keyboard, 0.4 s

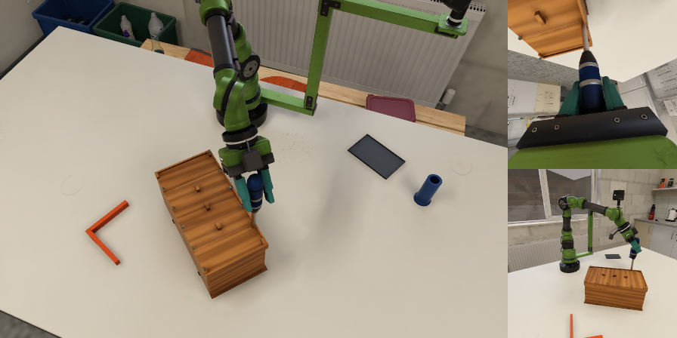R 15 724 434, 25 79 -57, 91 1 41, 38. Camera 1014, 1 82 58, 100 -1 0

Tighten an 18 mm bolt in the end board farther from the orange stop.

> s1 x10
